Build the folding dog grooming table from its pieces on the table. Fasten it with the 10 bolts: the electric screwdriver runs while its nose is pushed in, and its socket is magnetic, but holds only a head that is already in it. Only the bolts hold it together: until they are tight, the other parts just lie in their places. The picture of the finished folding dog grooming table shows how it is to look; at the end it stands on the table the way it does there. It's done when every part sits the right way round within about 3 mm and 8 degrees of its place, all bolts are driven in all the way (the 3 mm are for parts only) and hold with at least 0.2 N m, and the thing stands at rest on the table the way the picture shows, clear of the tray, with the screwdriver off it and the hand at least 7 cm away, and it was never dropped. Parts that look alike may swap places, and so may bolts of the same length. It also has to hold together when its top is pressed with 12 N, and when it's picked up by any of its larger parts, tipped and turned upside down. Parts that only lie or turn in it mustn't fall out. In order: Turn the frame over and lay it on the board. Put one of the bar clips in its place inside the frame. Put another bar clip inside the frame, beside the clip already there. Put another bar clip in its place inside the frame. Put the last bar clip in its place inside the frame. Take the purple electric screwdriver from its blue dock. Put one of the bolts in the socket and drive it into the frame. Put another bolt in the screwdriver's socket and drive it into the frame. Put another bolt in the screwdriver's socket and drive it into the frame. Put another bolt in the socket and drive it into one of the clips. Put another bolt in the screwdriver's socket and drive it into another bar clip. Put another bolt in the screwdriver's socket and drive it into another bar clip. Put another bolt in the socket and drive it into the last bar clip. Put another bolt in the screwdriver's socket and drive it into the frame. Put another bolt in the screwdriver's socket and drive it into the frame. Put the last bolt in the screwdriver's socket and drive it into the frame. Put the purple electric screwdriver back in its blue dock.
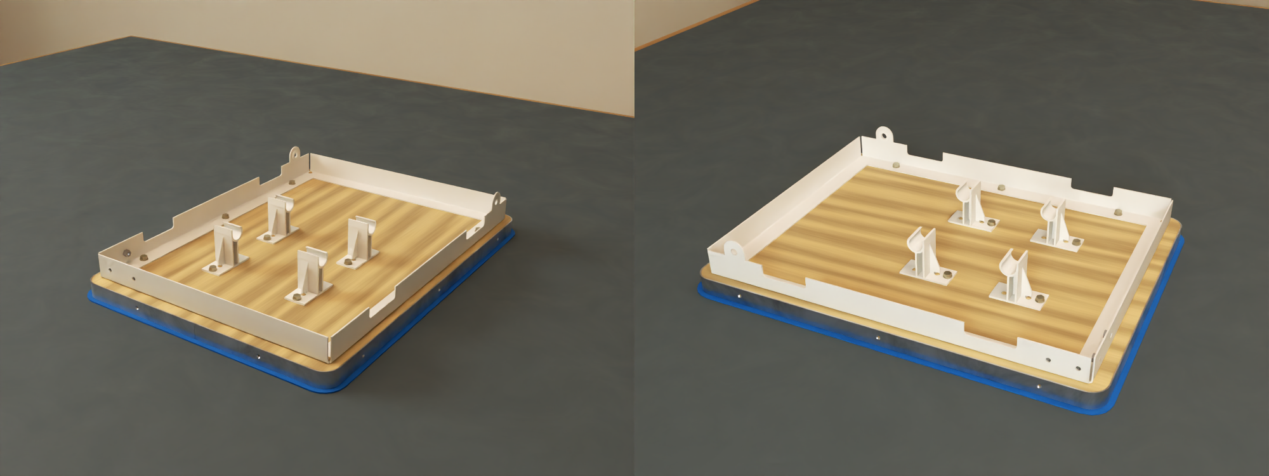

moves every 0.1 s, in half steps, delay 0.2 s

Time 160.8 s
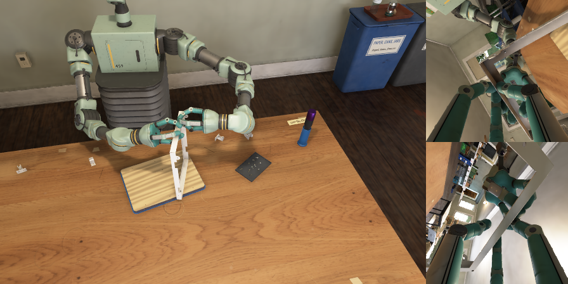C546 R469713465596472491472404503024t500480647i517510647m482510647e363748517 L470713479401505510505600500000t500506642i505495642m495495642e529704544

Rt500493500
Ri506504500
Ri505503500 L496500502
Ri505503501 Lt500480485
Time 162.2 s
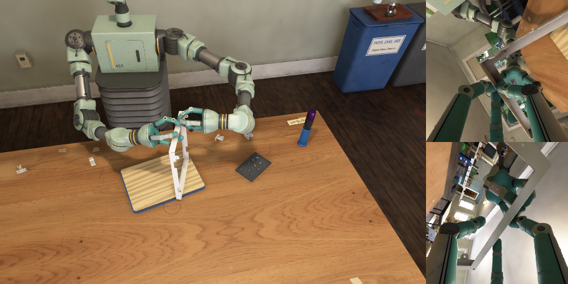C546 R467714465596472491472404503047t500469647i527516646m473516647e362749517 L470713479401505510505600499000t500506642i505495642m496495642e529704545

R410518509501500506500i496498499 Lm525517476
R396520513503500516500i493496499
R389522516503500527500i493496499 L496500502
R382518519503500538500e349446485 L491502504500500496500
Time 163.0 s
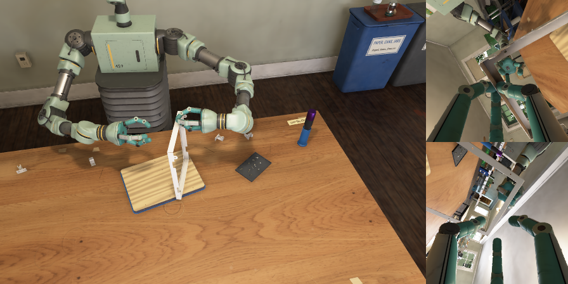C546 R435722469599497490497400500047t500469647i528516647m473516647e325744516 L468713479401508510508600500000t500506642i505495642m495495642e529704544

R376520522505498552500 L406518511495500459500
R376522522505498552500 L398526512495500454500
R377524519506498554500 L396534511495500454500
R381524517506500554500 L397542510495500454500
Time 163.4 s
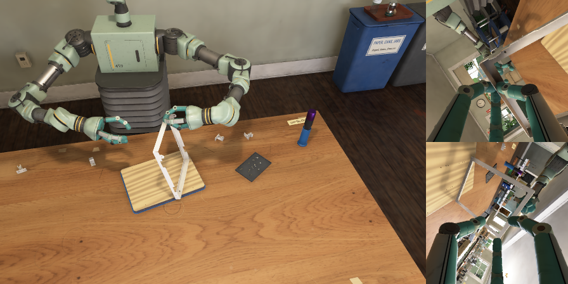C546 R413727472595528491528404497046t500469647i527516647m473516647e303726516 L454715481404527511527596498000t500506642i505495643m496495642e529700544

R384520518504500555500 L401548509495500454500i473518475
R384522520504500555500 L405554507495498454500
R384524520506498554500 L408560505493498455500t500480485
R384524520506498554500 L413564506494498457500
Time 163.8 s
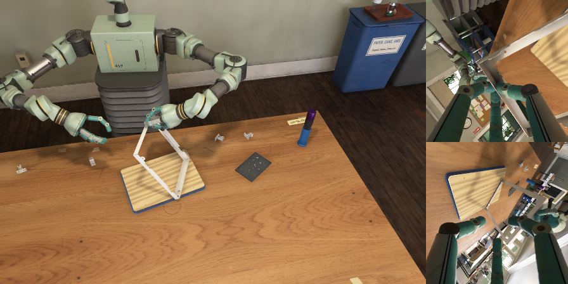C546 R392732475582557492557418495046t500469647i527516647m473516647e290711521 L436722483415551510551586495000t500506642i505495643m496494642e524693538

R387522521506500554500 L418566508494500457500
R385520522504500555500 L424570511493500455500
R385520522506500554500 L429574514493500455500
R384522520506500554500 L434580514493500455500
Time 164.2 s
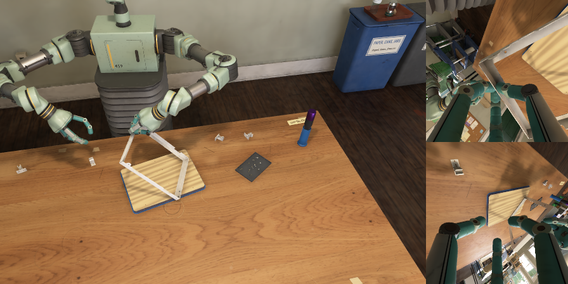C546 R370737478560580494580440493046t500469647i527516647m473516647e283700526 L420733484430571509571570493000t500506642i505495643m496495642e514687529

R384524520506500554500 L437584510496498456500
R386526519504500555500 L443590510493498455500
R392526519505498552500 L449590509494500457500
R405522518506498548500 L458590508494500457500
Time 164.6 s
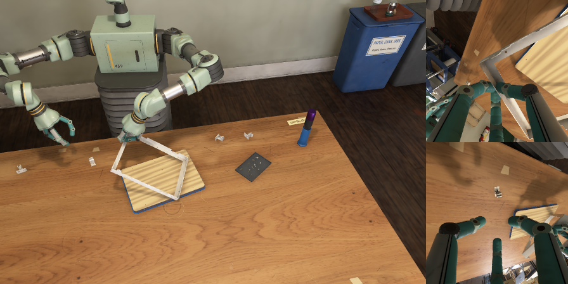C546 R349742481532595497594468491046t500469647i527516647m473516647e279692530 L409748486451587507587549492000t500506642i505495643m496495642e498680519

R423518514504498540500 L466584506496500460500
R446512511502500530500 L472576506494500466500
R466506506502500519500 L480564504494500472500
R485500505500500511500 L485552505497500477500
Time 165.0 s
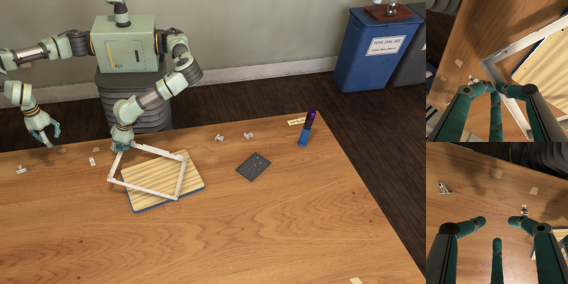C546 R331746483506600499599494492046t500469647i527516647m473516647e278687533 L401764486474597505596526491000t500506642i505495643m496495642e478678512

L488542503498500481500
L491534504497500484500
L493530503496500486500
L493530505496500486500
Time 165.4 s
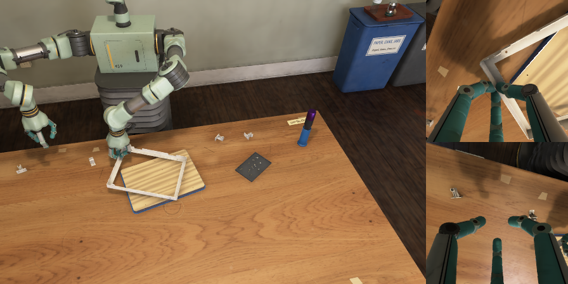C546 R328747484499600500600501491046t500469647i527516647m473516647e278686533 L399774487488599503599513490000t500506642i505495643m496495642e465681509

L495530504498500486500
L495526504499500487500
L495522504500500489500
L497514503
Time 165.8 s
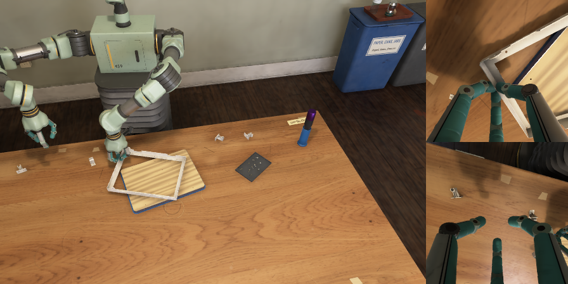C546 R328747484499600500600501491046t500469647i527516647m473516647e278686533 L398780487496600502599504490000t500506642i505495643m496495642e457683508

L499508503498500496500t500480486i474517477m524516478
Lt500481487i476516479m523515480
L501496502499500498500t500487491i482511486m516511487
Lt500496498i494504497m505504497
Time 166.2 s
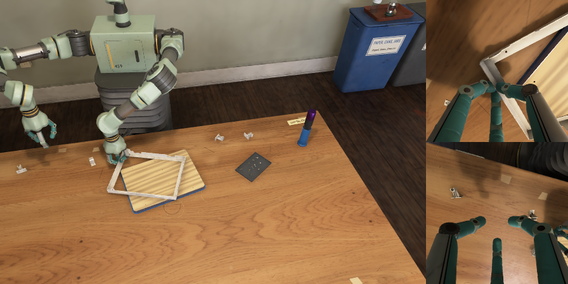C546 R328747484499600500600501491046t500469647i527516647m473516647e278686533 L397783487500600502600500490000t500506642i505495643m496495642e453685508

Lt500501500i501500500m499500500
L503494503t500501500i502499500m499499500
L503490503t500499499i499500499m501500499
L503476503t500500499i500500499m500500499
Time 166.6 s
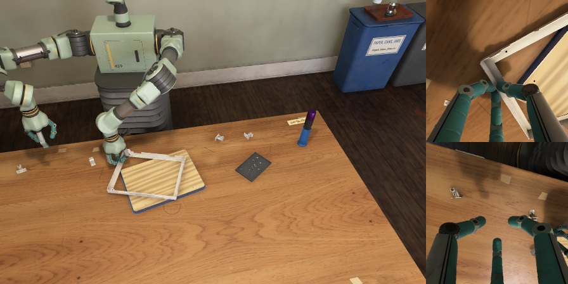C546 R328747484499600500600501491046t500469647i527516647m473516647e278686533 L397783487501600501600500490001t500508643i507494644m494494643e452685508

L501462502t500507500i506497500m493497500
L499444503t500516502i512495502m488495502
L500436504t500515503i513494502m487495503
L501442506t500509503i509496502m490496503
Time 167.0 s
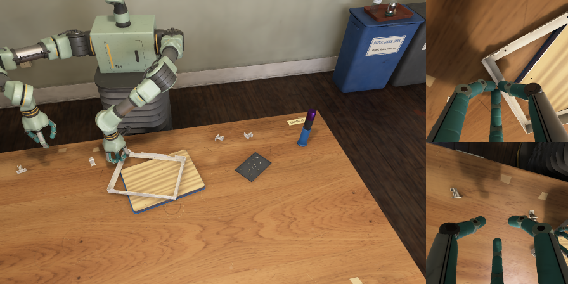C546 R328747484499600500600501491046t500469647i527516647m473516647e278686533 L397779487501600501600499490009t500513643i510492644m490492643e452683508

L502456504
Lt500501501i502499501
L503488501
Lt500501500i501500500m499500500
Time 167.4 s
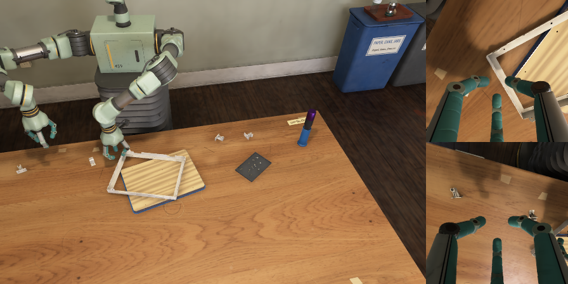C546 R328747484499600500600501491046t500469647i527516647m473516647e278686533 L397770487501600501600499490033t500525646i521488646m479487646e454676509

Li501500500
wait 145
R507498501500494500500 L506496499500506500500
R513500501500486500500 L514496496500516500500
R526504500498468501500 L527494492500532500500
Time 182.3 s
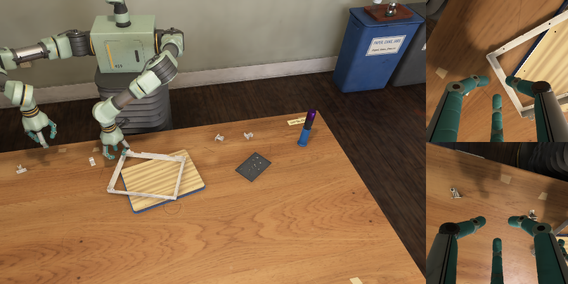C546 R328747484499600500600501491046t500469647i527516647m473516647e278686533 L397769487501600502600499490035t500526646i522487646m478487646e454675509

R539506498496452502500t500501500i499500500m500499500 L541494489500550500500
R552508495496432502500 L556492484499570503500
R564510492496418502500 L570490480499584503500
R569512489495408504500 L575488478501594502500
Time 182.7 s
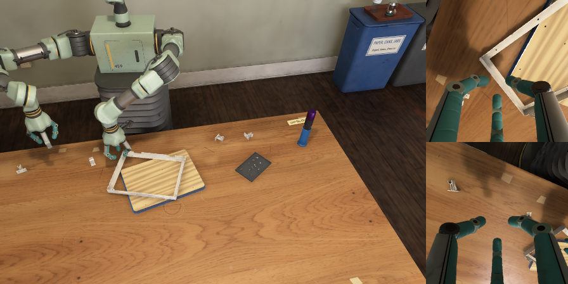C546 R331748483499600499600501507046t500469647i527516647m473516647e279686531 L400769486501600502597499474035t500526646i522487646m478487646e457675510

R574514489495404504500i500499500m501500500 L577488477500596500500t500501500i501499500m499499500
R574514489493404505500e549488457 L575490476500598500500
R573514492495404504500 L575490476500598500500
R573512492494404507500 L575488476500598500500
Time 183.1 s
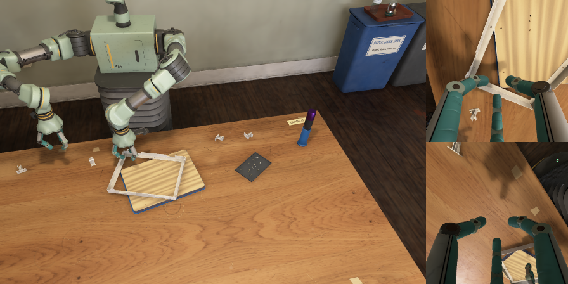C546 R343750481498600496583504556045t500470647i526515647m473515647e286685524 L412767482500600501570501429036t500526646i522487646m478487646e467674511

R573512492494404507500t500501500i499500500 L577488477500598500500
R575512491495404509500 L579486476500598500500
R576512493495404509500 L580486478500600500500
R576514495496404511500 L578488479500600500500
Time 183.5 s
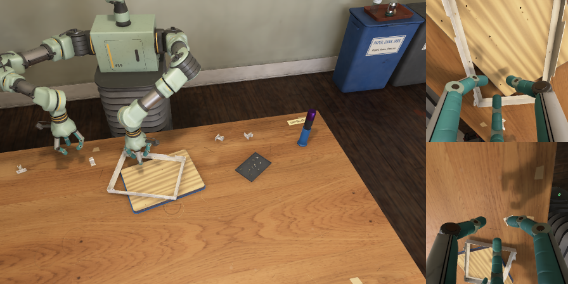C546 R355753479499600492538508592044t500470647i526515647m474515647e295682517 L425766477501600501519501402037t500527646i523486646m477486647e476673512

R574512494494404511500t500501500m501499500 L576488480500600500500i501500500m499500500
R573512492494404511500 L578488479500598500500
R570512491494404511500 L578488479500598500500e546514515
R573512492497406512500 L579490476500598500500
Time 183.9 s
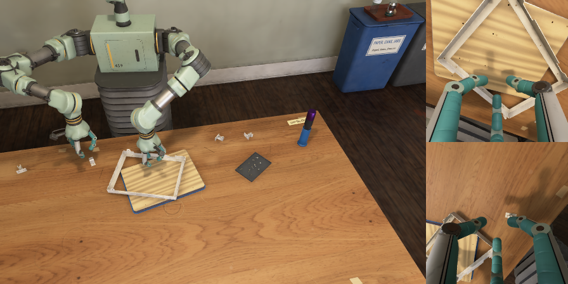C546 R368756478498599489481511598043t500471647i526515647m474515647e306681511 L439764473501600501461501408038t500527646i523486646m477486647e485672515

R572512490495406513500i499499500 L577490477500600500500t500501500
R572514490496406515500 L577490477500598500500
R569520489494406516500 L573494477499598498500
R565534493496410515500 L569508478499594498500
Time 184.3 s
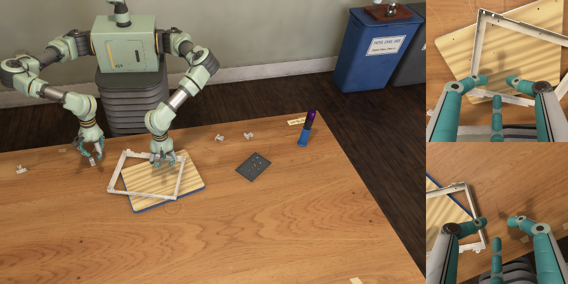C546 R381758476499599485430510571042t500471647i525515647m475514647e318680506 L453763469501600500416501445038t500527646i524486646m476486647e494674519

R558548492495420513500 L561526480499586498500e522544501
R540558496498446510500 L545542487502560499500
R519560498498472505500 L524550494500532500500
R504548500e516530493 L507542501
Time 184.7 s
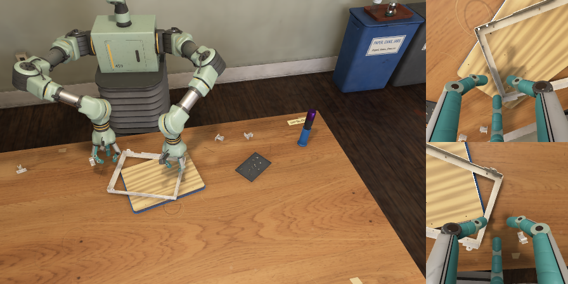C546 R393764474499598482403503524041t500471647i525514647m475514647e330681503 L465764465501600499400501498039t500528646i524486646m476486647e499676521

R497532503 L499528503
R497514503 L498514505
hold
hold
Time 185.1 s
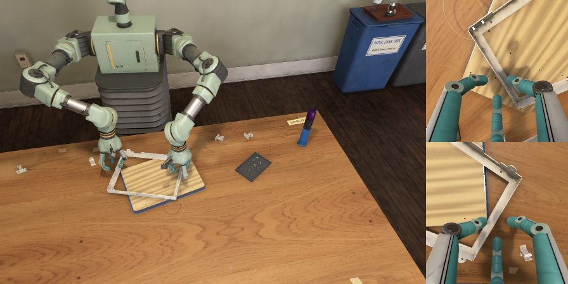C546 R395773474498598481401501512041t500471647i525514647m475514647e334686502 L469772464501600500401501513039t500528646i524486646m476486647e501683520

hold
hold
hold
hold
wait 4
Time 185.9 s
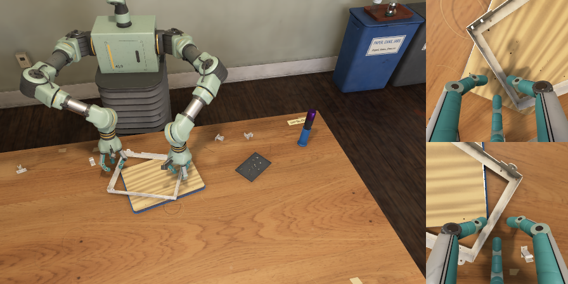C546 R395774474499598481401501512041t500471647i525514647m475514647e334686501 L469773464501600499401501512039t500528646i524486646m476486647e501684520

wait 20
R499500503 L497500503
R499506503 L497504503
R499516503 L499514503
R500526504t500501500i499500500m501499500 L499524503m501500500
R500530504t500505500i495498500m505497500 L499532503t500498499i497501499m503502499
R500530504t500506500i495497500m506497500 L500536504t500493498i491505497m510505497
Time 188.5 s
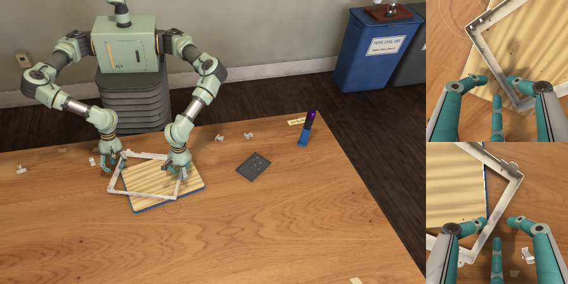C546 R395776474499598481401501512041t500471647i525514647m475514647e334687501 L469774465501600499401501512039t500528646i524486646m476486647e501684520

R499522503t500503500m502499500 L500532504t500489496i486508494m514508494
R499516503t500505498i494496497m507496497 L501522502t500487495i484509492m516509492
R499510503t500509497i489494495m512493495 L500510500t500492498i490506496m510506496
Rt500514494i484491491m517490491 Lt500493498i493504497m507504497
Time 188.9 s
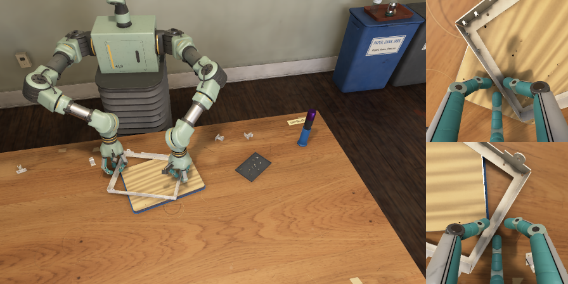C546 R395781474498598481401501512030t500477647i520511647m480512647e335691501 L469781465501600500401501512017t500519643i514492642m487492642e500688519

R497502503t500512495i485492493m515492492 Lt500494499i494503499m505503499
Rt500509496i490494495m510494494 Lt500494499i494503498m506503498
Rt500502500i497498500m504498499 Lt500495499i493504497m507504497
Rt500504499i494496497m507496497 L499498503t500494498i492504496m508504496
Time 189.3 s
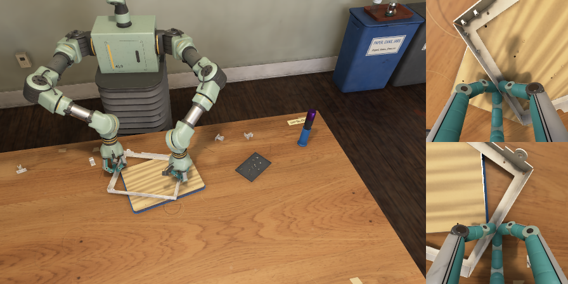C546 R395782474499598481401501512001t500490641i506504640m494504640e335692501 L469782464501600499401501512001t500511641i506497640m494497640e500690519

Rt500505498 Lm508505496
Rt500507498i492495496m509495496 Lt500493497i491505496m509505496
Rt500507497m509495495
Ri491495495 Lm509505495
Rt500508496m510494494 Lt500492496i490505494m510505494
Ri490494494
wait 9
R499498503 L499498503
R499494503 L499494503
R499484503 L499484503
R501470502 L498472501
R505452491500494500500 L506454508500494500500t500492496m510506494
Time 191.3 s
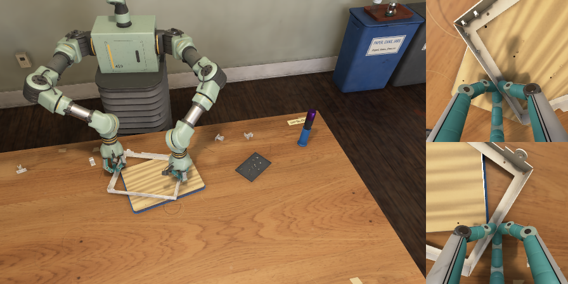C546 R395782474499598481401501512000t500491643i506503642m494503642e335692501 L469781464501600499401501512000t500509643i506497642m494497642e500689519

R512436477500484500500i490494494 L517440519500484500500
R524442455500468500500 L531442535500468500500i490506494
R539458435500454500500t500509496 L541460548500456500500t500491496m511506493
R552482420500446500500 L543482558502446499500i489506494
